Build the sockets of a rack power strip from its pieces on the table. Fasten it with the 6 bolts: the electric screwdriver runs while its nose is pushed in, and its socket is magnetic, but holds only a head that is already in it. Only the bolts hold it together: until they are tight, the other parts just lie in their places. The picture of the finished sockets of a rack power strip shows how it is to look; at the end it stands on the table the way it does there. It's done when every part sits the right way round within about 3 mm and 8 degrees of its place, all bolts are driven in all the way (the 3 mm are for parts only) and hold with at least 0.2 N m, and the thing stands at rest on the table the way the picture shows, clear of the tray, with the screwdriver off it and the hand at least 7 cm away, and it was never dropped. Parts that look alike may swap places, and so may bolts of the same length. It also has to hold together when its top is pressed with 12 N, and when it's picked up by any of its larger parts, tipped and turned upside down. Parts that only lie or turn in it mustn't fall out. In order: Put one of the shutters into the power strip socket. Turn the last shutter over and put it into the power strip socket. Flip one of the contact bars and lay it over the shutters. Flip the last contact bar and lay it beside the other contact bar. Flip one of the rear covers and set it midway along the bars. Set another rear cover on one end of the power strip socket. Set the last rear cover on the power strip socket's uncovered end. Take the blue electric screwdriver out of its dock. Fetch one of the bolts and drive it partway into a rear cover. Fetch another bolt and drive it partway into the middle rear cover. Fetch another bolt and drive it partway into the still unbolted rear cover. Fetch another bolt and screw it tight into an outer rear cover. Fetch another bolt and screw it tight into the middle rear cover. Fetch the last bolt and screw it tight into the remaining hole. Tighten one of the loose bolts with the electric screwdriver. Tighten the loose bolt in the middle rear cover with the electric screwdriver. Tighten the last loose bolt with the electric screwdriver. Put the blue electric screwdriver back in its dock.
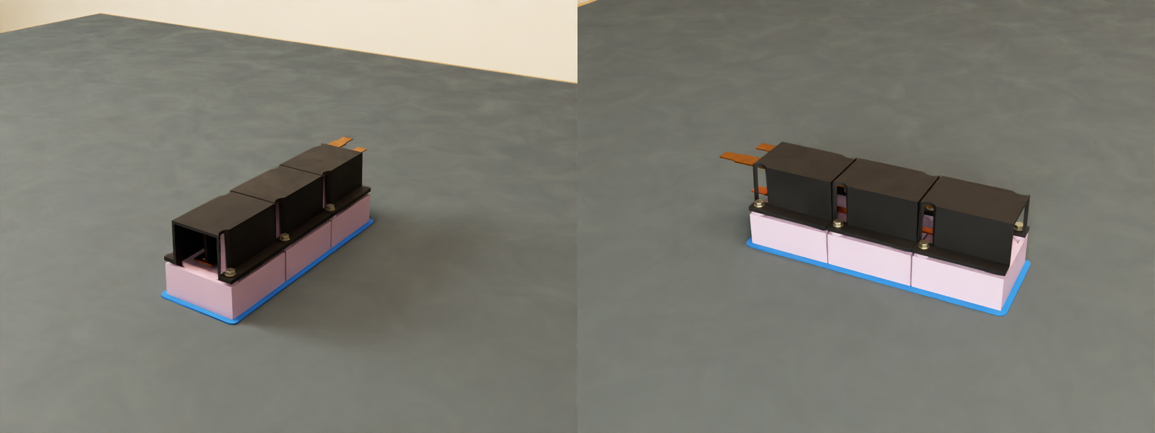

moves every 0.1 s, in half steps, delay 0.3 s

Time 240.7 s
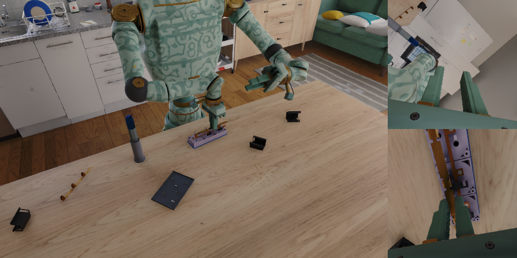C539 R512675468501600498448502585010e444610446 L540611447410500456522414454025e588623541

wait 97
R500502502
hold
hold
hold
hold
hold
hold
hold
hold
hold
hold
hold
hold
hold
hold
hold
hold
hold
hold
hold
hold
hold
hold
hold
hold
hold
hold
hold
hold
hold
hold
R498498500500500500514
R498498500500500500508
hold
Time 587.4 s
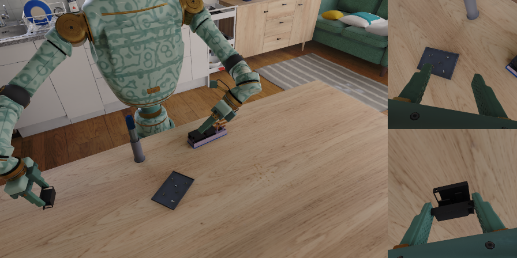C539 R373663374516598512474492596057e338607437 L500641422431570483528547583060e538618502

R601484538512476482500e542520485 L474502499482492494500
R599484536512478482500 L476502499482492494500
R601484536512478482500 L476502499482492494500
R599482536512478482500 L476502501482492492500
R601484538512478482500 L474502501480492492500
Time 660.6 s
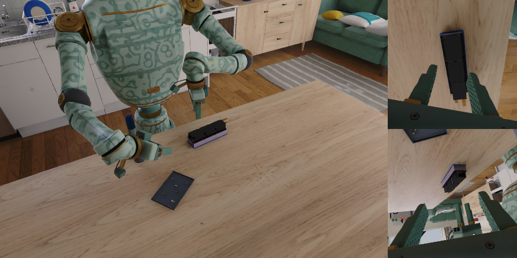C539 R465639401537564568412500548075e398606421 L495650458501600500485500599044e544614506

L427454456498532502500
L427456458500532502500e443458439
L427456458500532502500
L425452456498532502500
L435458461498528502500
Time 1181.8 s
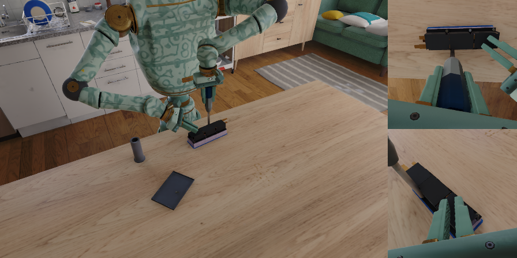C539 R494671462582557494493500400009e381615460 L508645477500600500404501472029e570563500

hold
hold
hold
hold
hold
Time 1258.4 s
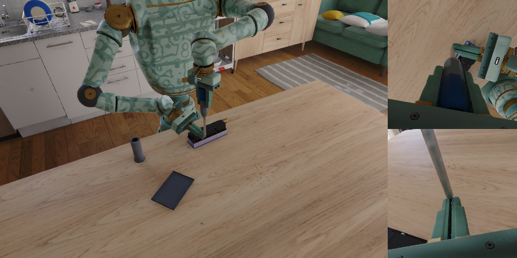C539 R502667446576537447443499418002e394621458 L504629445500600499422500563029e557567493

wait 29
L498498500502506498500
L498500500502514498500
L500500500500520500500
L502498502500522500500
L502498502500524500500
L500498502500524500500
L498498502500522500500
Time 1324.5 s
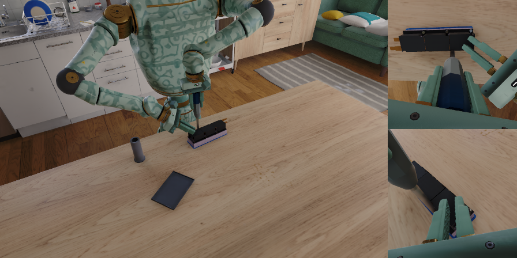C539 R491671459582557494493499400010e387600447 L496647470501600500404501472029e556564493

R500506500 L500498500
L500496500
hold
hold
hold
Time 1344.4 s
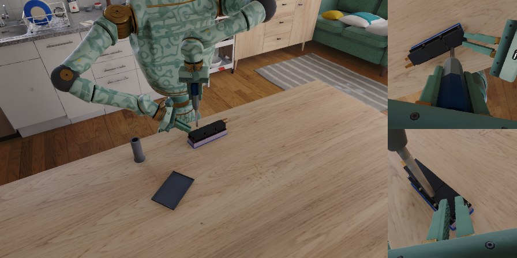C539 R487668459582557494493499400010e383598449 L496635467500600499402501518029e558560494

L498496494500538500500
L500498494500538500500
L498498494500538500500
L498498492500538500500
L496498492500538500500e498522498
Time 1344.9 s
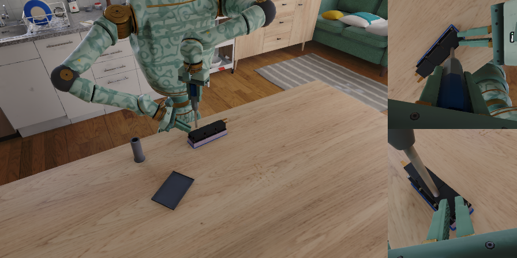C539 R487668459582557494493499400010e383598449 L495635465500600500412500548029e558564493

L498498494500536500500
L498498494498538500500
L498498494498538500500
L498500494500538500500
L498498494500536500500
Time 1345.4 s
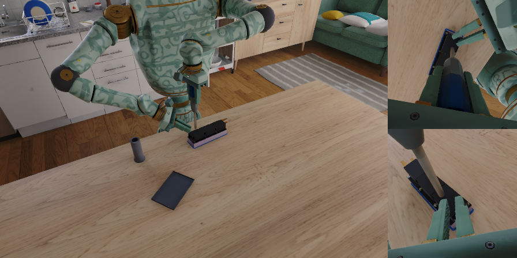C539 R487668459582557494493499400010e383598448 L495635462500600500437500578029e558569493

L498498494500538500500
L498498492500538500500
L498498494500538500500
L498498494498538500500
L498496494498538500500
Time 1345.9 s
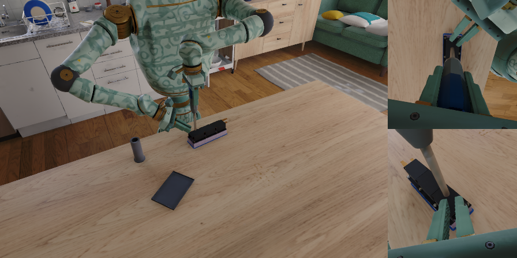C539 R487668459582557494493499400010e383598448 L494635459499600500469500595029e557573493

L498496494500536500500
L498498494500536500500
L498498494500538500500
L498498494500538500500
L498498494500538500500
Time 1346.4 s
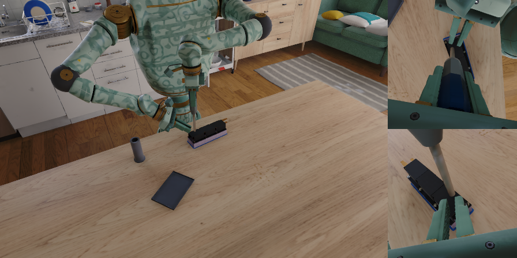C539 R487668459582558494493499400010e383598448 L493635456499600500504500600029e556576492

L498496494500538500500
L498496494500538500500
L498498494498538500500
L498498494498536500500
L498498494500536500500e492518500
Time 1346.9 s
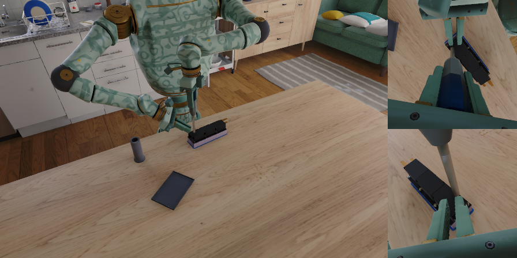C539 R487668459582558494493499400010e383598448 L492635454499600500539500592029e554579492

L498496492500538500500
R502496504 L498496492500538500500
R504488510 L498498494500538500500
R510490512 L498498496500532500500
R518498510 L500498496498524500500
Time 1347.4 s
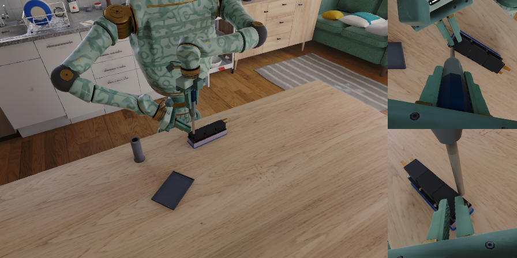C539 R487668459582558494493499400010e383598448 L491635452499600500569501572029e552584492

R520504504 L500498498498514500500
R520508502
R516510502
R516512500
R512510500 L500496500
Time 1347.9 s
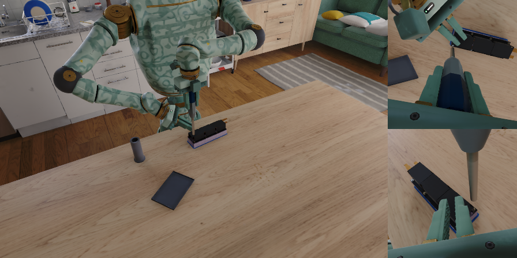C539 R490667461582558494493499400010e386598447 L490635450499600500585501552029e551586492

R508506502
R504502500
R502500500
hold
hold
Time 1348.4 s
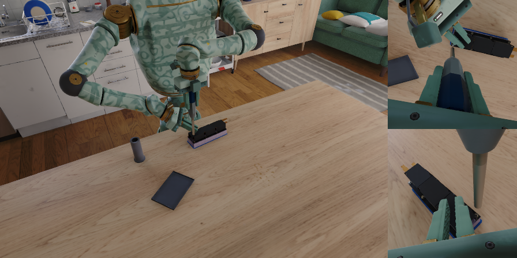C539 R494670461582557494493499400010e390601446 L490635450499600500586501552029e551586492

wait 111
L500500502
L502506502
L504510502
L502510500
L500508500
L500508502
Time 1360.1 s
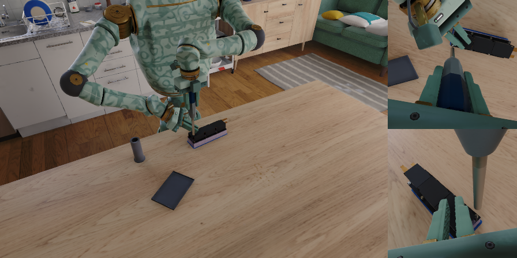C539 R494670461582557494493499400010e390601446 L490636450499600500586501552029e551586492

L500508504
L500508502
L498510502
L498510502
L498510502
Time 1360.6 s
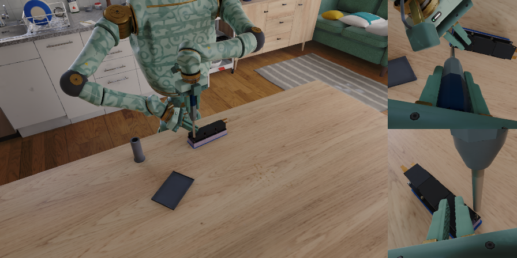C539 R494670461582557494493499400010e390601446 L491639450499600500586501552029e551588493

L498508502
L498508502
L500508502
L500508502
L500504500
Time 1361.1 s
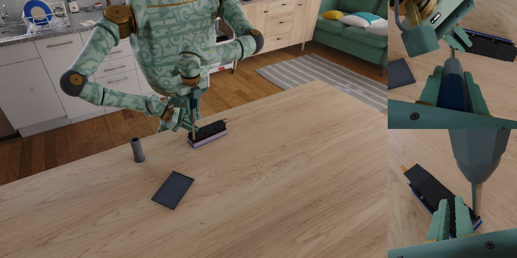C539 R494670461582558494493499400010e390601446 L490642451499600500586501552029e550591493

L500502500
hold
L500500502
L500500502
L500500500
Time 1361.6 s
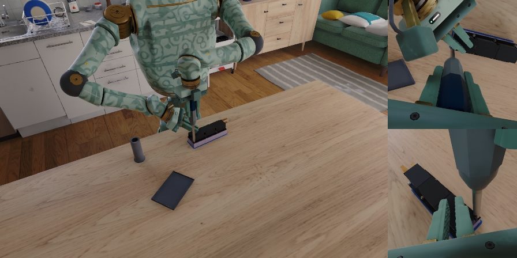C539 R494670461582558494493499400010e390601446 L490645451499600500586501552029e550592494

L500500500
L500500500
L500500500
L500502500
L500498500
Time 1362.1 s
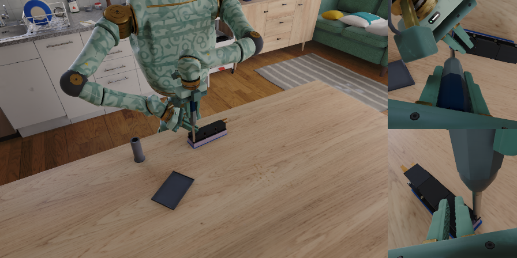C539 R494670461582558494493499400010e390601446 L490645451499600500586501552029e550593494

hold
hold
L500498502
hold
hold
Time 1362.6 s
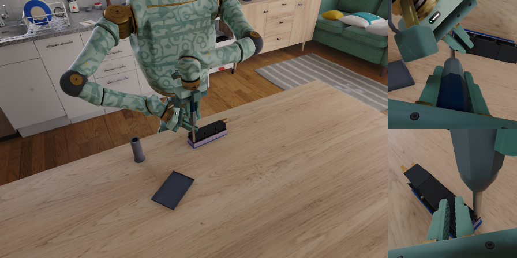C539 R494670461582558494493499400010e390601446 L490645450499600500586501552029e550593494

hold
hold
hold
hold
hold
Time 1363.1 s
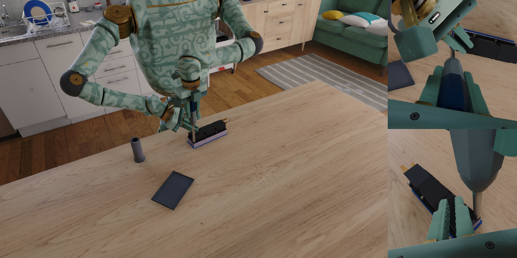C539 R494670461582557494493499400010e390601446 L490645451499600500586501552029e550593494

hold
hold
hold
hold
hold
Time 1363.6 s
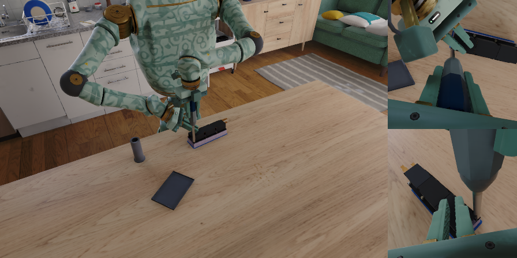C539 R494670461582557494493499400010e390601446 L490645451499600500586501552029e550593494

hold
hold
hold
hold
hold
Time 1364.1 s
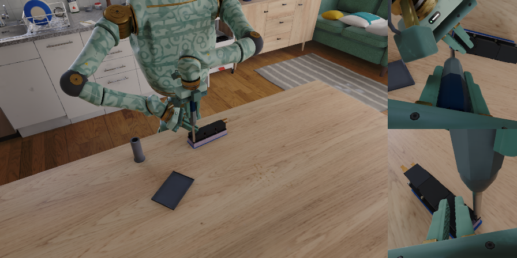C539 R494670461582557494493499400010e390601446 L490645451499600500586501552029e550593494

hold
hold
hold
hold
hold
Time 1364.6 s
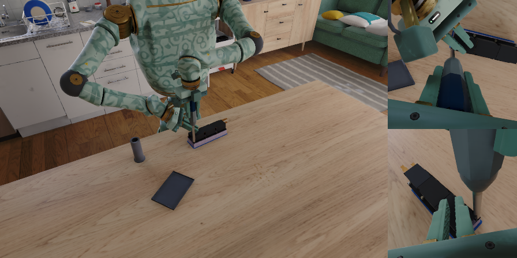C539 R494670461582557494493499400010e390601446 L490645451499600500586501552029e550593494

hold
hold
hold
hold
hold
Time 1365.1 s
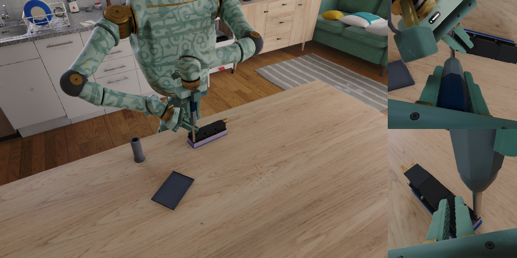C539 R494670461582557494493499400010e390601446 L490645451499600500586501552029e550593494

hold
hold
hold
hold
hold
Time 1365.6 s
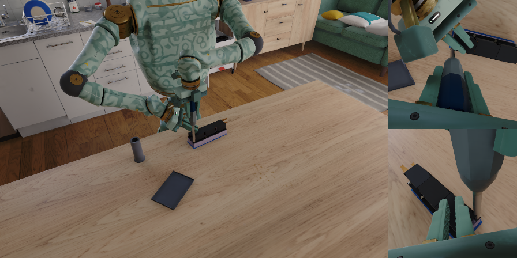C539 R494670461582558494493499400010e390601446 L490645451499600500586501552029e550593494

hold
hold
hold
hold
hold
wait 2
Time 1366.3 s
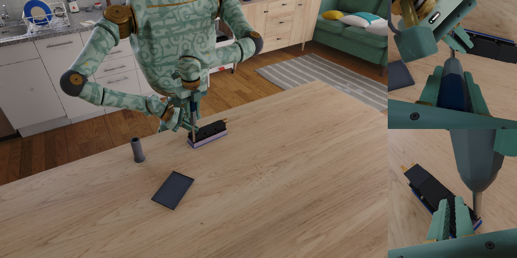C539 R494670461582557494493499400010e390601446 L490645451499600500586501552029e550593494

hold
hold
hold
hold
hold
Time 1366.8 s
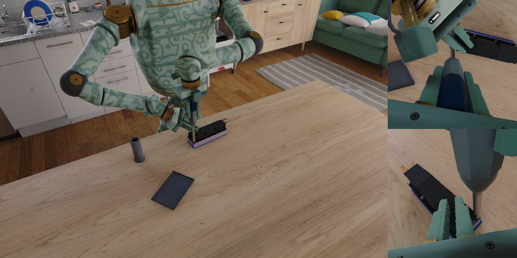C539 R494670461582557494493499400010e390601446 L490645451499600500586501552029e550593494

hold
hold
hold
hold
hold
